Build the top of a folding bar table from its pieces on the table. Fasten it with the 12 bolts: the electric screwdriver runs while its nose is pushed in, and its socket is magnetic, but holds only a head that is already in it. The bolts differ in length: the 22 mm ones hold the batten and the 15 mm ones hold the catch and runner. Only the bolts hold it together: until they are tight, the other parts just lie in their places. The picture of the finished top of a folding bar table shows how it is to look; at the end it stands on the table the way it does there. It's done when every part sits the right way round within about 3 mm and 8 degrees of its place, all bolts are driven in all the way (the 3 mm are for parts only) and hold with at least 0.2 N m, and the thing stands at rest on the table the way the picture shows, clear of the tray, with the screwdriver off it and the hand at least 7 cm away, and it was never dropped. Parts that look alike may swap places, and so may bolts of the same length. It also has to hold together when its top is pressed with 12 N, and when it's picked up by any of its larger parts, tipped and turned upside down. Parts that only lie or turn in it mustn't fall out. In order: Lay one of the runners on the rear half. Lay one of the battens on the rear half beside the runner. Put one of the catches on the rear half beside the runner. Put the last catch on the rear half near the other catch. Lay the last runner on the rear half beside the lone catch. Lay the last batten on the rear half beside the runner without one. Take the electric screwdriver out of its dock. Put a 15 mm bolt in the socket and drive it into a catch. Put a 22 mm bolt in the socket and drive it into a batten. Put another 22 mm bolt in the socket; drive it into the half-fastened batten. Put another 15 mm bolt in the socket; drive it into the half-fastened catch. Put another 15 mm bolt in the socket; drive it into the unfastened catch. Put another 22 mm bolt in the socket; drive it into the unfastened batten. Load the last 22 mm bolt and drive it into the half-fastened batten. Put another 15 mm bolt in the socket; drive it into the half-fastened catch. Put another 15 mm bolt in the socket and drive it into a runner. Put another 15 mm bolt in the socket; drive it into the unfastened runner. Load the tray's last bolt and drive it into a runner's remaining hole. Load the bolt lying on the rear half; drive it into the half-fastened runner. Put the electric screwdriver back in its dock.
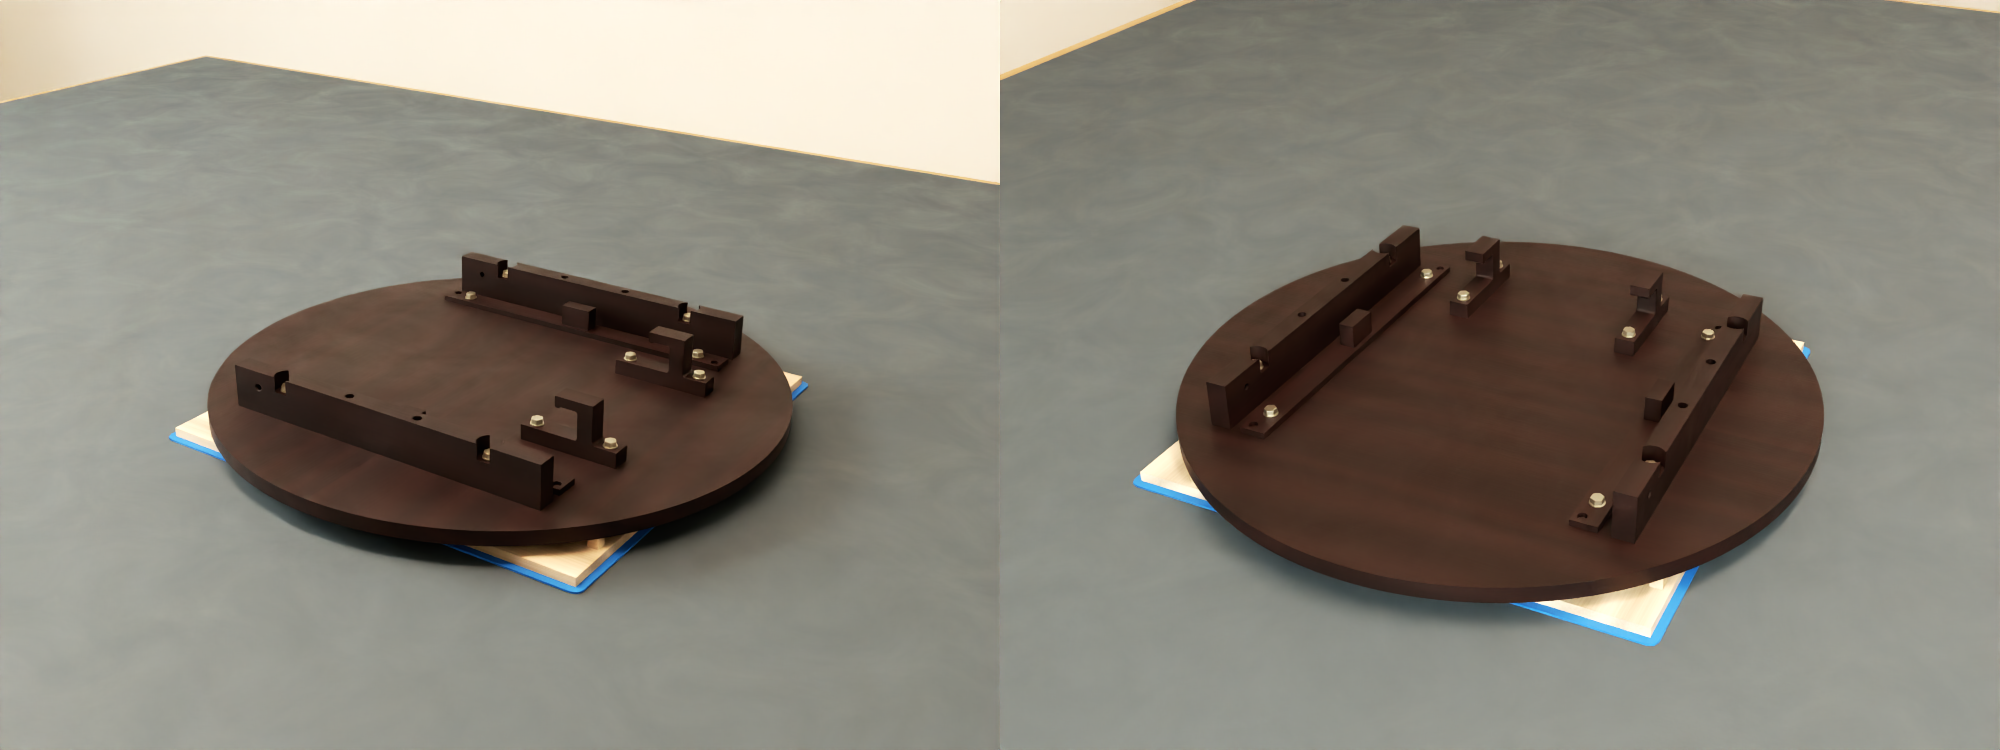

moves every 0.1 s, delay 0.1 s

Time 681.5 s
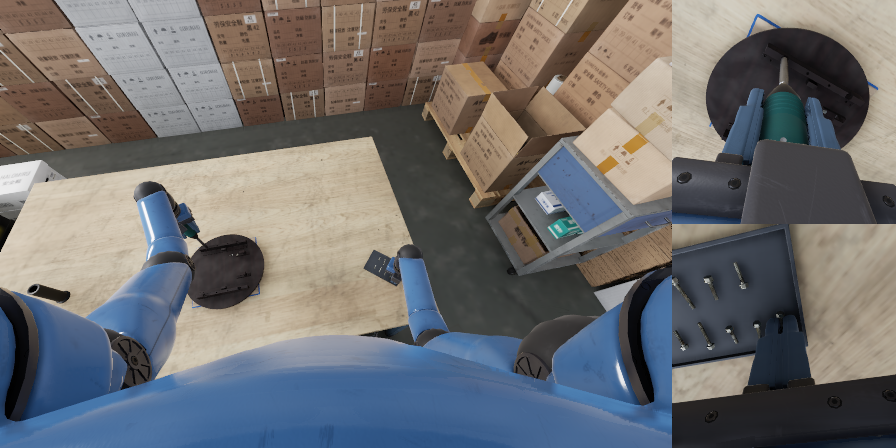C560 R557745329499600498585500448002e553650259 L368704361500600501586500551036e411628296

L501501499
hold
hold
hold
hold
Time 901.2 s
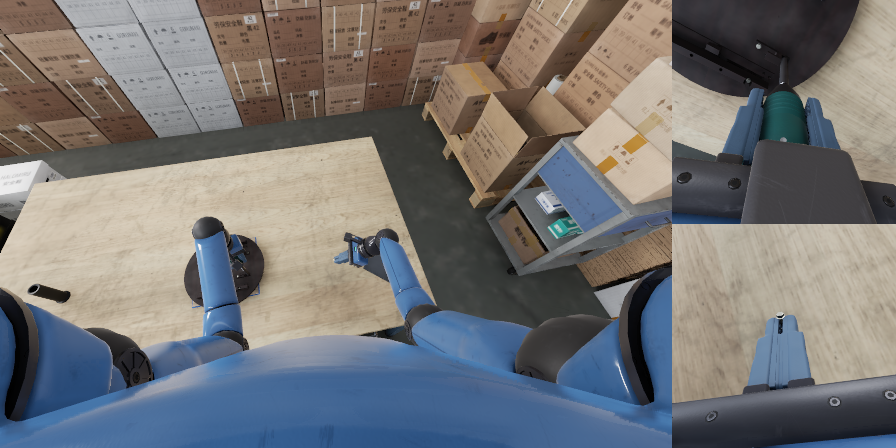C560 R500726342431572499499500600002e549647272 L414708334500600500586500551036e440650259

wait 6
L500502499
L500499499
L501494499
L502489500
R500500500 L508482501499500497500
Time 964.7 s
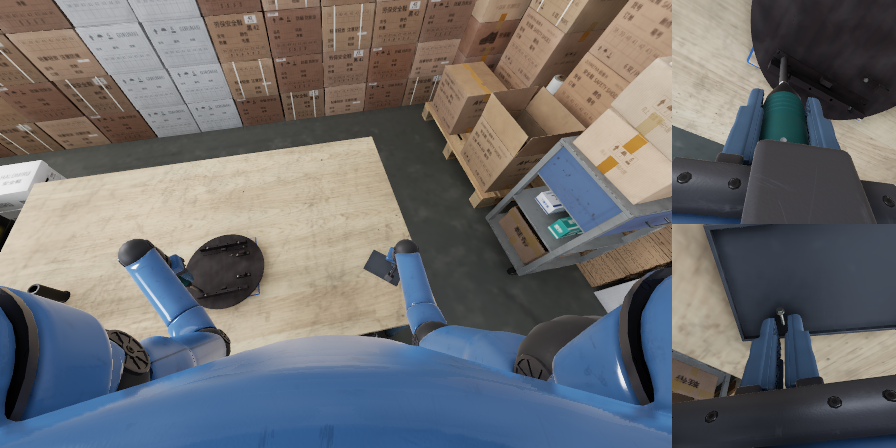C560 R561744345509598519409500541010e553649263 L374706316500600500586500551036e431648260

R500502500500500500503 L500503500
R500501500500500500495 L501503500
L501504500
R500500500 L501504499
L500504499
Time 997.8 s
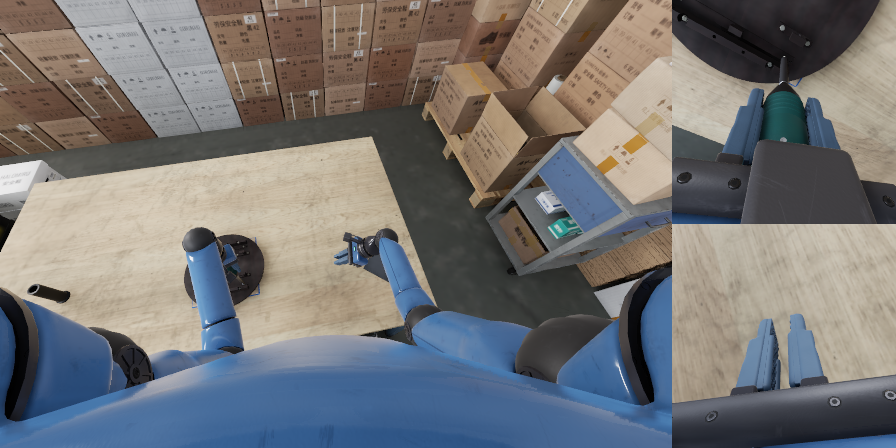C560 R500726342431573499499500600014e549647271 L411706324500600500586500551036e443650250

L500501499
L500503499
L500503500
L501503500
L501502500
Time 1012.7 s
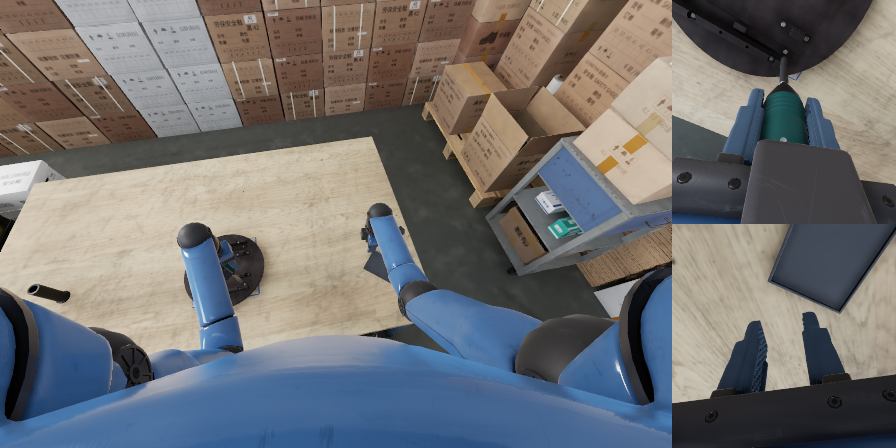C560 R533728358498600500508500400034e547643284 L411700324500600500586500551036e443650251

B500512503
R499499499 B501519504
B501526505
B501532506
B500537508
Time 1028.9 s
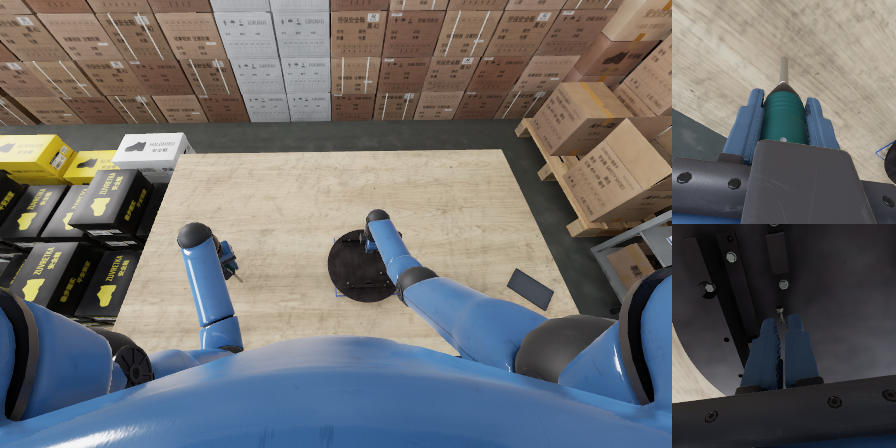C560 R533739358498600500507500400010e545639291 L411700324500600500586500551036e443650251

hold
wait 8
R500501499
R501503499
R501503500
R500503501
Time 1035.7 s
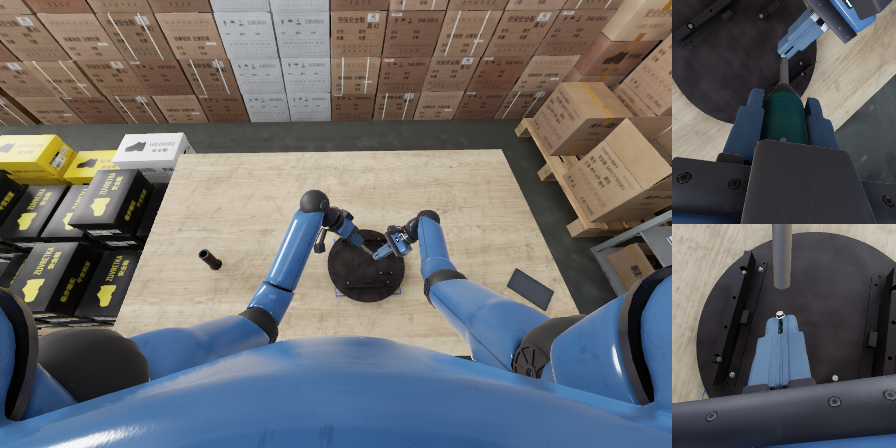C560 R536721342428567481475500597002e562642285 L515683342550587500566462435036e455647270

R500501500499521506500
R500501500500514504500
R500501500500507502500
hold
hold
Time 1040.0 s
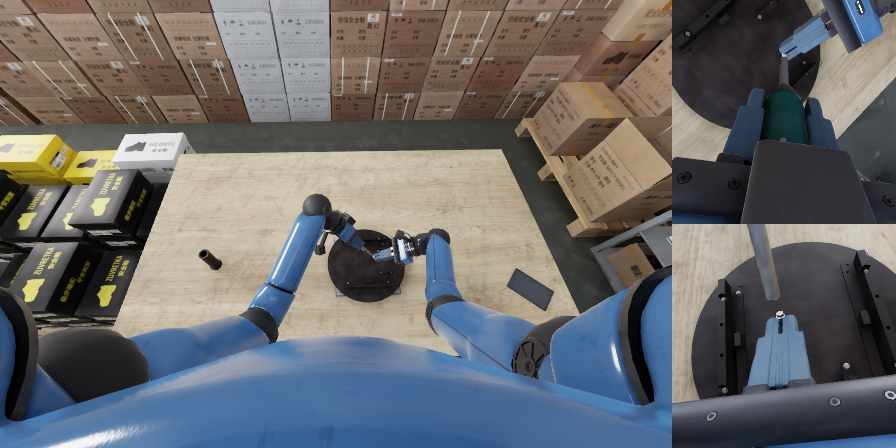C560 R536721342421562498498500600002e562645276 L517687342550587500560466428036e455647270

R500499500 L503504500503506500500
L502502500503505500500
L501501499504505500500
L500501499504507500500
L500501499506511500500
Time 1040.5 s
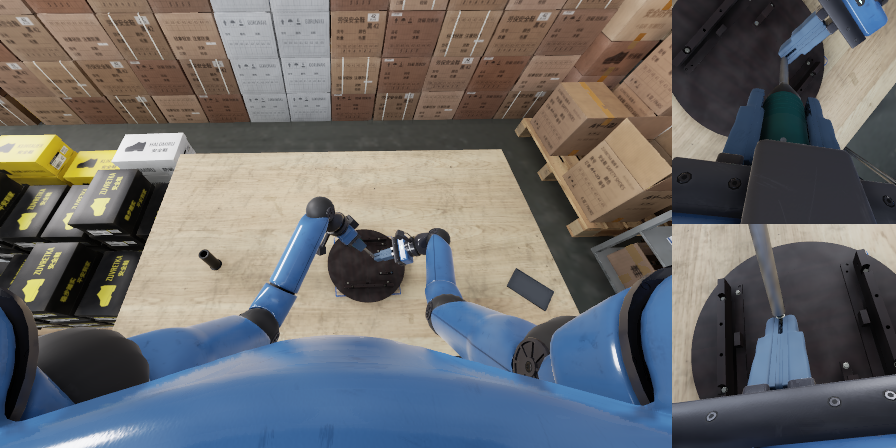C560 R536721342422562498498500600002e561645276 L518690342550587501551472419036e456647269

L501500499509516500500
L501500499511519500500
L501500499511520500500
L500500499511520500500
L500500499511519500500
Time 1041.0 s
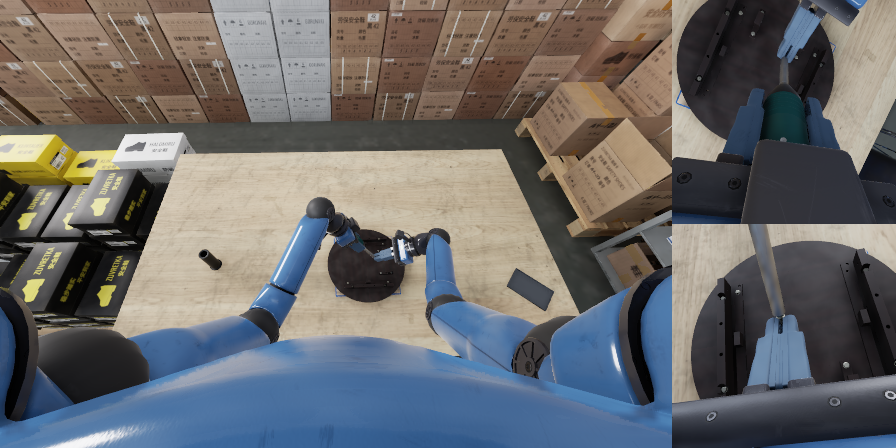C560 R536721342422562498498500600002e561645276 L518690342550587501525487404036e456647269

L501500499511519500500
L501500499512520500500
L501500499512520500500
L501501499511519500500
L500501499511519500500
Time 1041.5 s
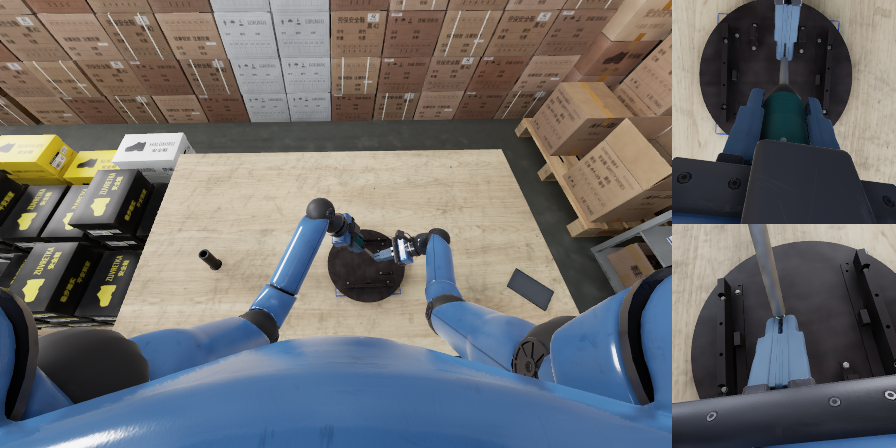C560 R536721342422562498498500600001e561645276 L518690342550587502485511402036e456647269

L500500499511520500500
L500500499511520501500
L501500499510518501500
L501501499506512500500
hold
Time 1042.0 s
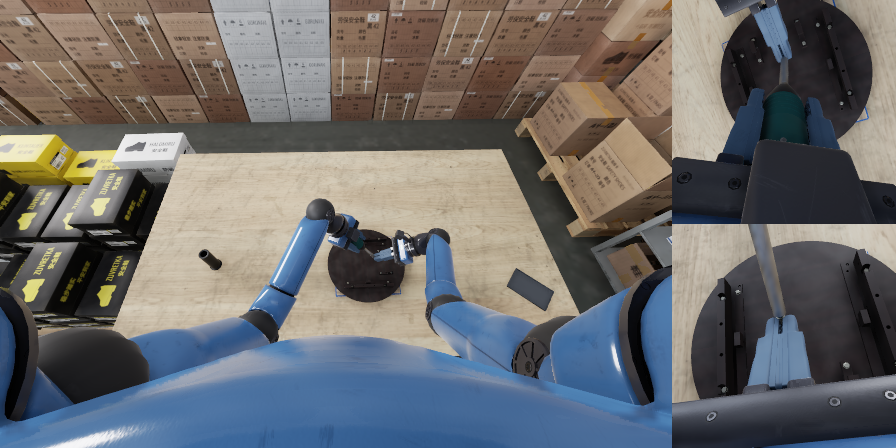C560 R536721342422562498498500600002e561645276 L518690342550587502454528416036e456647268

L501501499500501500500
hold
L501501499
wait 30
L501500499499498500500
L500499499497496500500
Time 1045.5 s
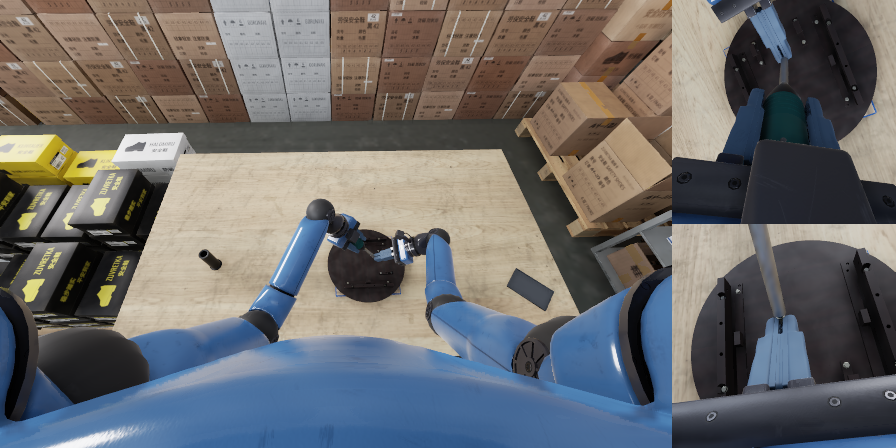C560 R536721342422562498498500600002e561645276 L519690342550587502451530418036e456647269

L499499499496495500500
L499499499496494500500
L499499499496494500500
L500499500496494500500
L501500500496494500500
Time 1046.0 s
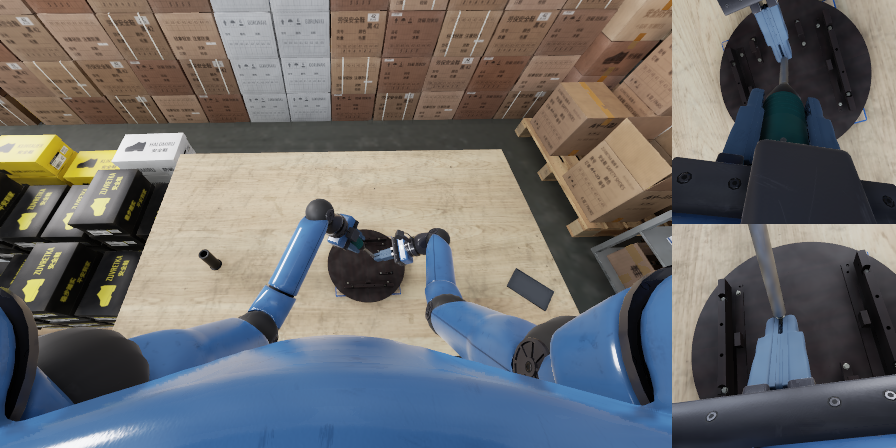C560 R536721342422562498498500600002e561645276 L518690342550586502461525411036e455647268

L501501499496494500500
L501501499495492500500
L501501499492487500500
L501501500489482500500
L501501500487480500500
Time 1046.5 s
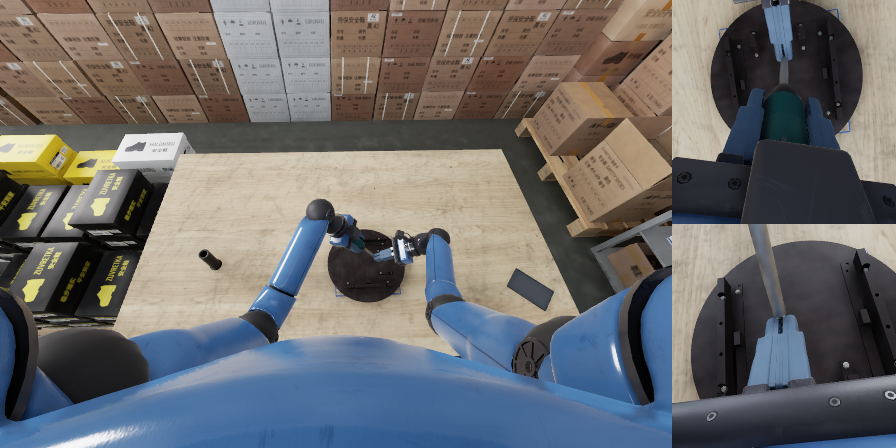C560 R536721342422562498498500600002e561645276 L519690342550587502481513403036e456647269

L500500500487480500500
L500500499488480500500
L500500499488480500500
L500500499488480500500
L500500499488480500500
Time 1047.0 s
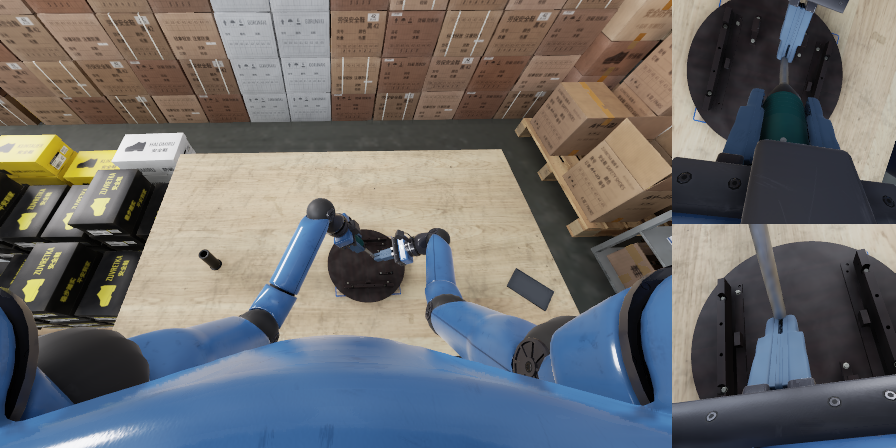C560 R536721342422562498498500600002e561645276 L519690342550587501516492402036e456647269

L500500500488480500500
L500500500488480500500
L500500500488480500500
L500500500488480500500
L499499500488480500500
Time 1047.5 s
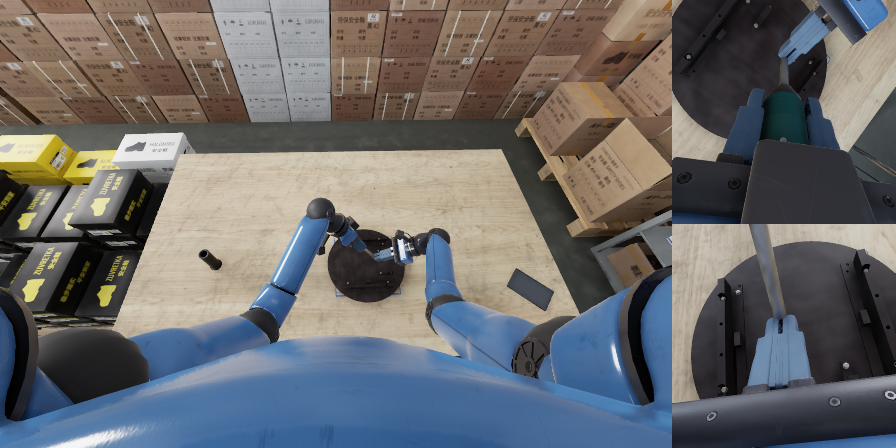C560 R536721342422562498498500600001e561645276 L518690342550587501555469422036e456647269

L500500499490483500500
hold
L501501499499498500500
hold
hold
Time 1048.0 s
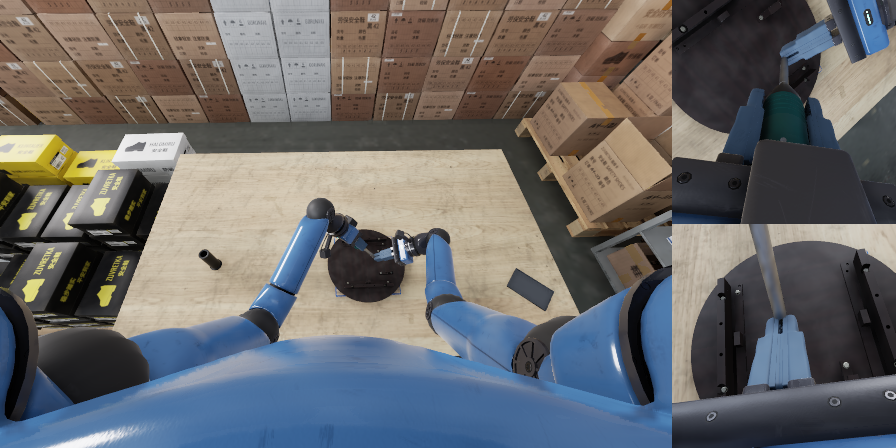C560 R536721342422562498498500600002e561645276 L518691342550587501566463435036e456647269

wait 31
R499499500500500500515
R499499500500500500512 L500499500
R500499499500500501500
R500499499
L500498500
L499495500
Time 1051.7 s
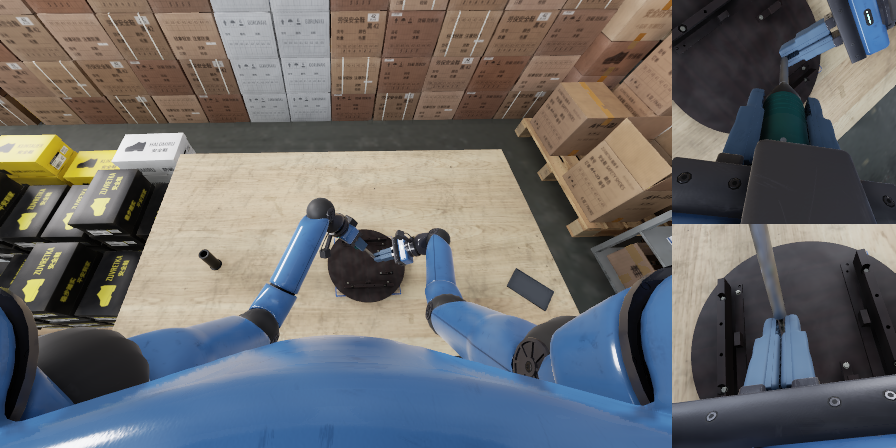C560 R536721342421562498498500600013e562645276 L518691342550587501566463435036e456647269

L497493501
L494492502500500501500
R501498500 L492493507499500505500
R504496499 L491496515499500510500
R509492498500500500540 L491502523500500515500
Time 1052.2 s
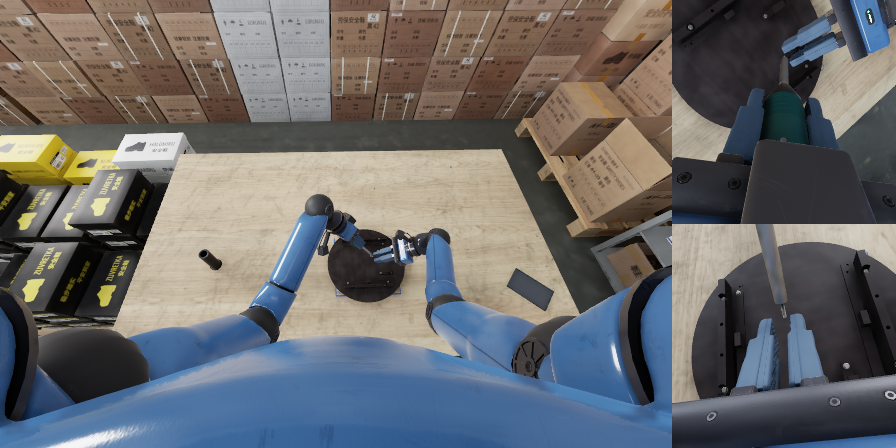C560 R537721343421562498498500600014e562645276 L516688345545589500568466435036e458645274

R515486497500500500540 L490510532500500521500
R520482496500500500540 L491514535500500524500
R522480495500500500540 L493514532500500521500
R522479495500500500540 L495514525500500516500
R521480495500500500535 L496514517500500512500
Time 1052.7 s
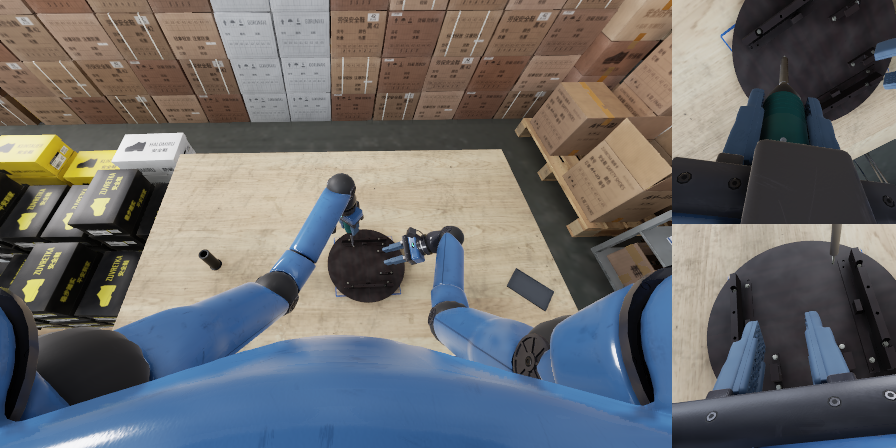C560 R546712340422562499498500600052e563647271 L511695361509600499576493435036e469634292

R517483495 L497513509501500507500
R511488496 L499511503
R506493497 L500508500
L501504500500500500500
R501499500 L501502500
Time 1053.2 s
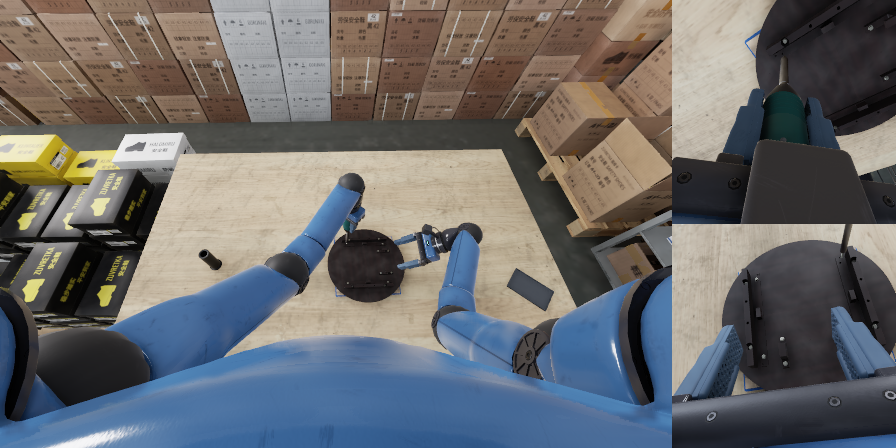C560 R553705339422562499498500600080e564647270 L510702365500600500576500435036e473630296

hold
L500499500
hold
hold
hold
hold
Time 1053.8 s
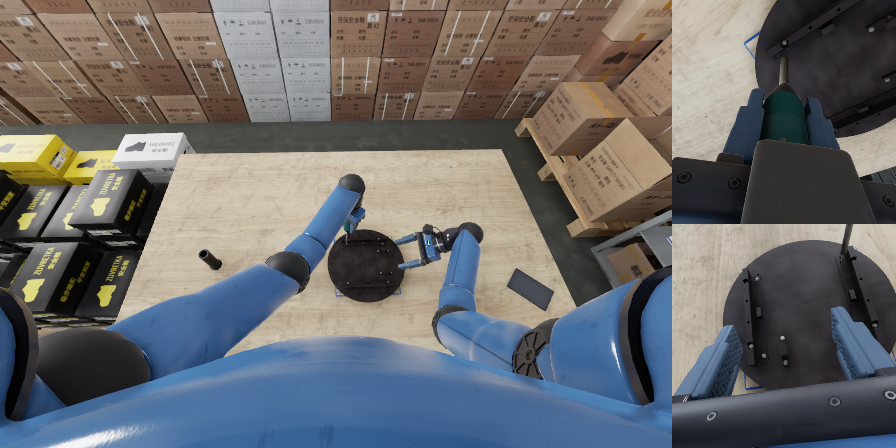C560 R553705339422562499498500600080e564647270 L511702365500600500576500435036e473630296

hold
hold
hold
hold
hold
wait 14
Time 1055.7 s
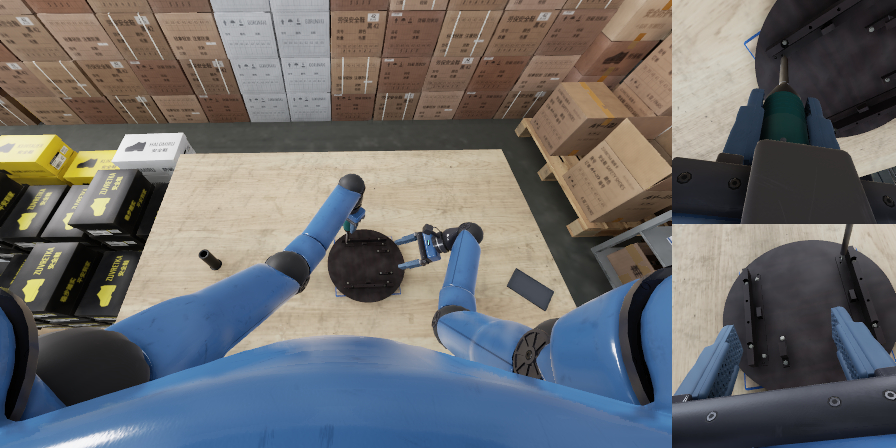C560 R553705339422562499498500600080e564647270 L511702365500600500576500435036e473630296

hold
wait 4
L499500499
L496502499
L496503500
L498503500
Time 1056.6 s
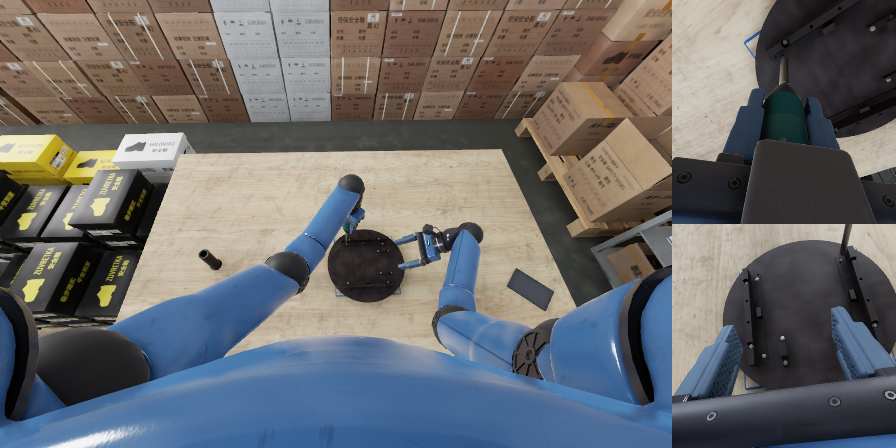C560 R553705339422562499498500600080e564647270 L510703365500600500576500435036e472630296

L500502500
L500502500
L500501500
L500501500
L500500500
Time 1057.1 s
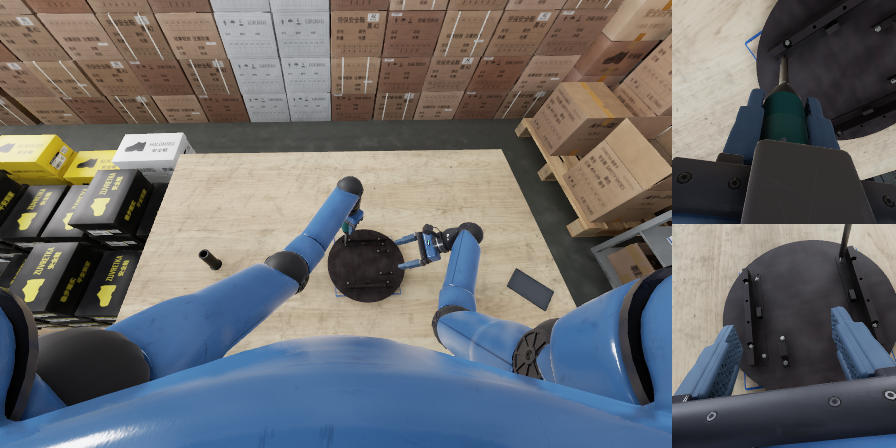C560 R553705339422562499498500600080e564647270 L509705365500600500576500435036e472630297

L500500500
L500501499
hold
L499501500
L499501500
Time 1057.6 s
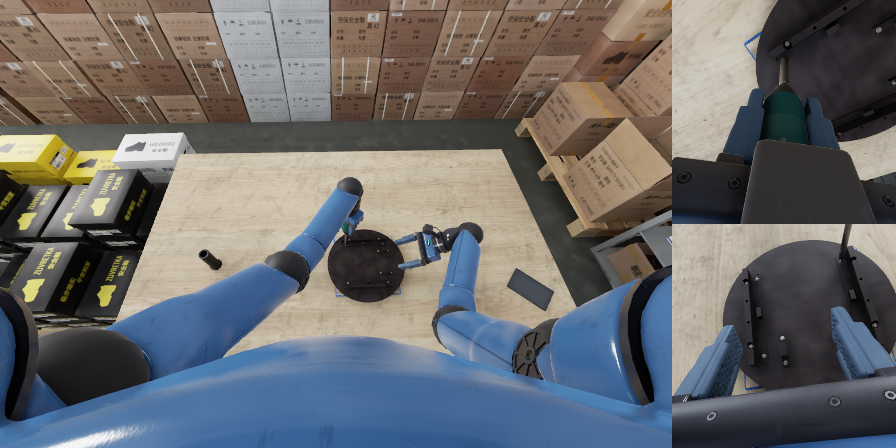C560 R553705339422562499498500600080e564647270 L509706365500600500576500435036e472630297

hold
hold
L500499499
hold
hold
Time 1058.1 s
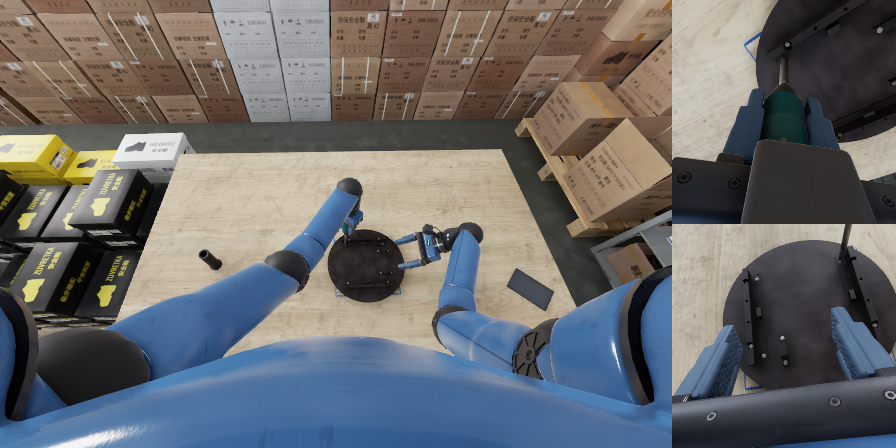C560 R553705339422562499498500600080e564647270 L509706365500600500576500435036e472630297

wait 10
L500499500
L500501500
L500502500
L499502500
L499503500
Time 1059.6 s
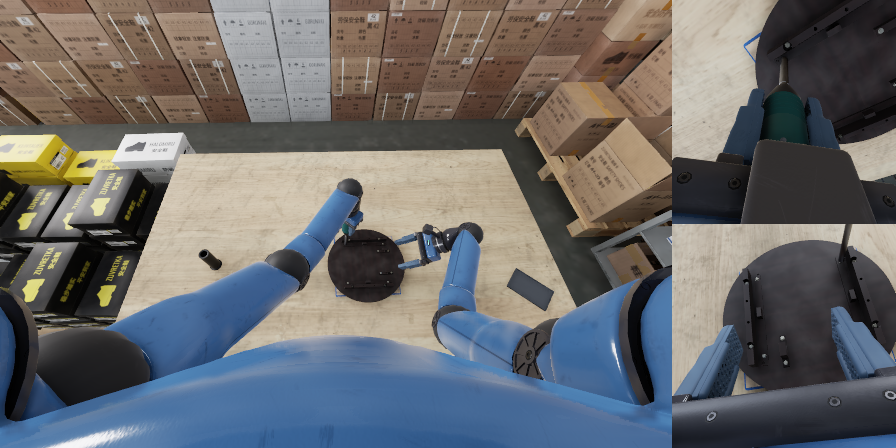C560 R553705339422562499498500600080e564647271 L509707365500600500576500435036e473629297

L499504500
L500504499
L500505500
hold
L499505500
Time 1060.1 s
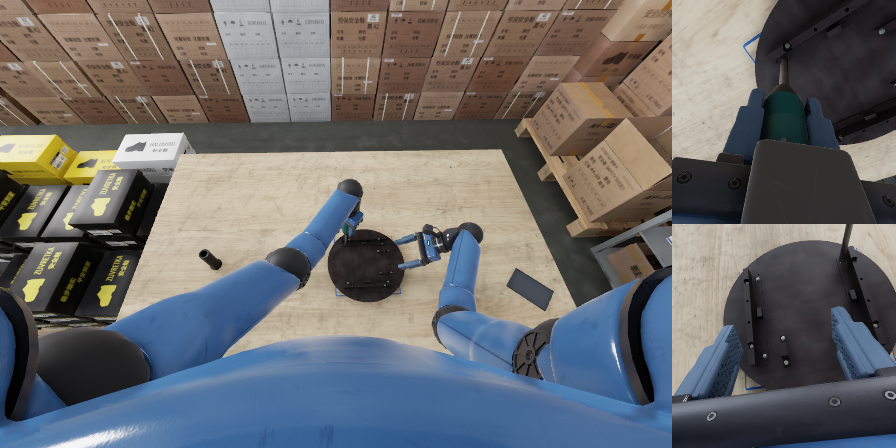C560 R553705339422562499498500600080e564647271 L510708366500600500576500435036e473628298

hold
hold
hold
hold
hold
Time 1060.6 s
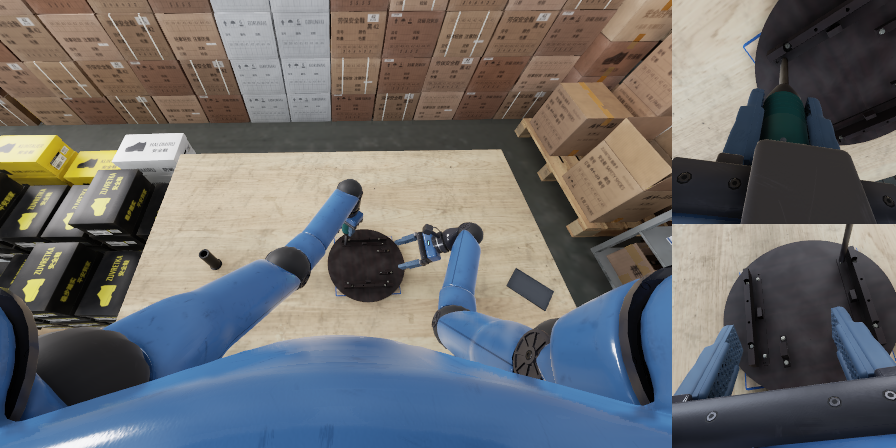C560 R553705339422562499498500600080e564647271 L510708366500600500576500435036e473628299

hold
hold
hold
hold
hold
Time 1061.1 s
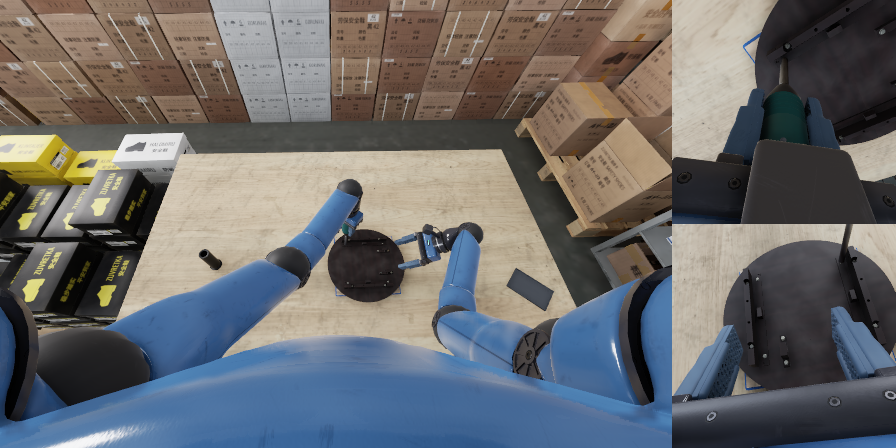C560 R553705339422562499498500600080e564647271 L510708366500600500576500435036e473628299

hold
hold
hold
hold
L499504499
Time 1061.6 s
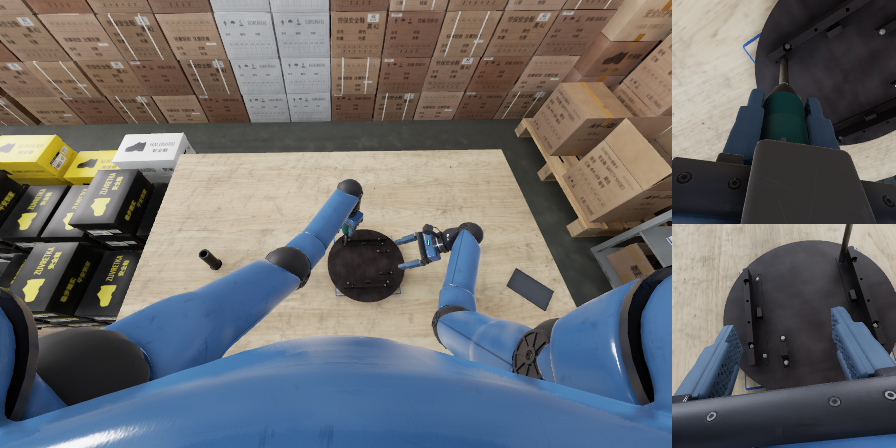C560 R553705339422562499498500600080e564647271 L509709366500600500576500435036e473628299

hold
hold
hold
L500504500
hold
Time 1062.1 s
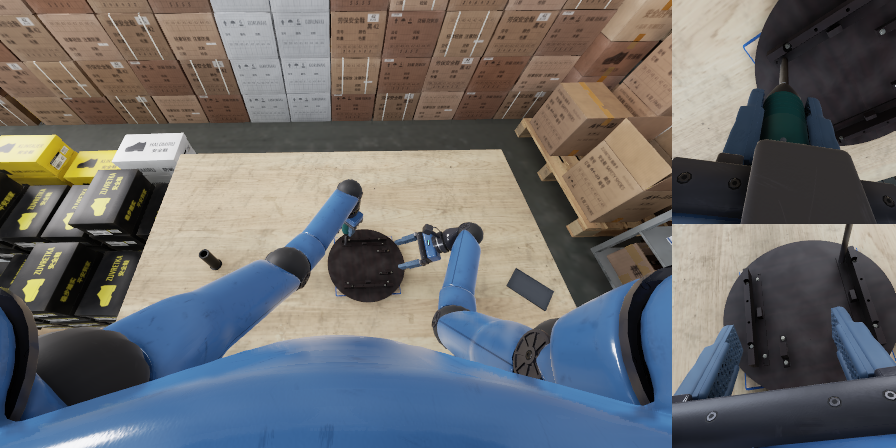C560 R553705339422562499498500600080e564647271 L509709366500600500576500435036e473628298

hold
hold
L499504499
hold
hold
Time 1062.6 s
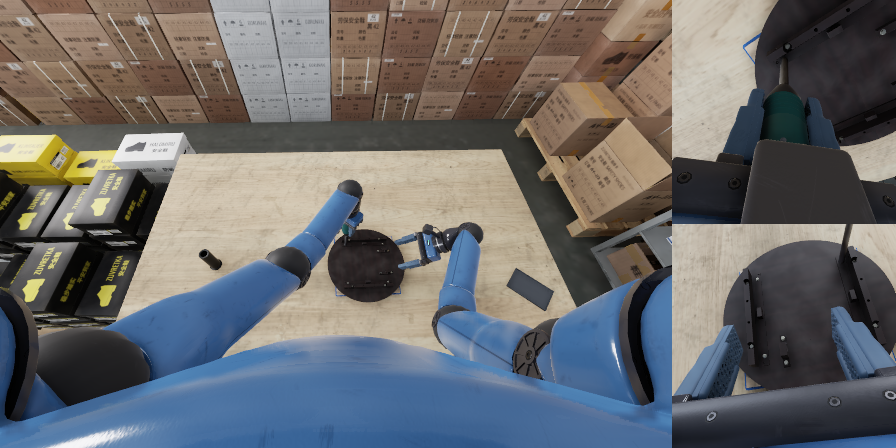C560 R553705339422562499498500600080e564647271 L510709365500600500576500435036e473628299

hold
L500504500
hold
L500504499
hold
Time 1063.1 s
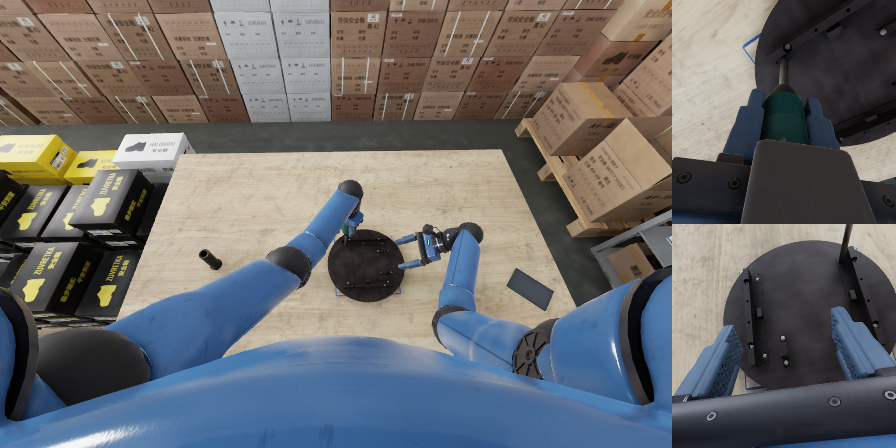C560 R553705339422562499498500600080e564647271 L510709366500600500576500435036e473628299

L499504499
hold
hold
hold
hold
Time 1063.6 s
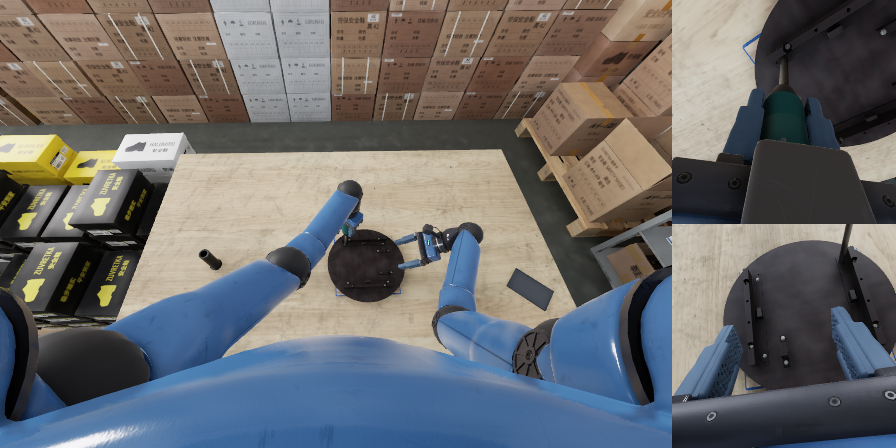C560 R553705339422562499498500600080e564647271 L510709365500600500576500435036e473628299

hold
L500504500
hold
hold
L499504499
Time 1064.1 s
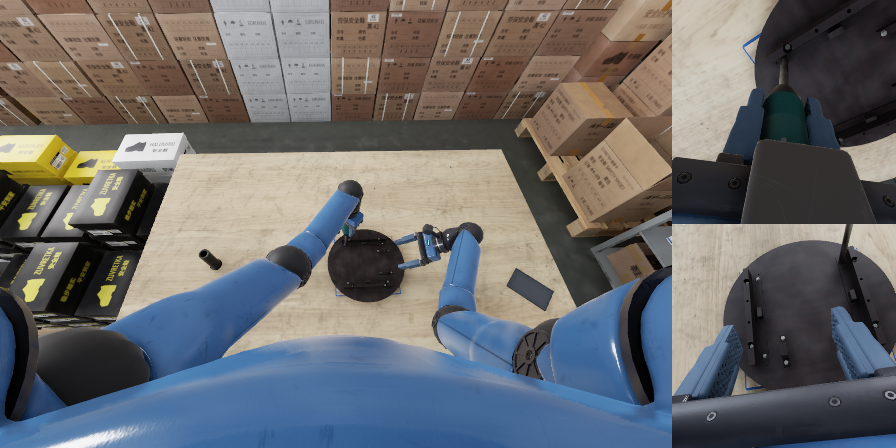C560 R553705339422562499498500600080e564647271 L510710366500600500576500435036e474628299

L499504499500501500500
hold
hold
hold
hold
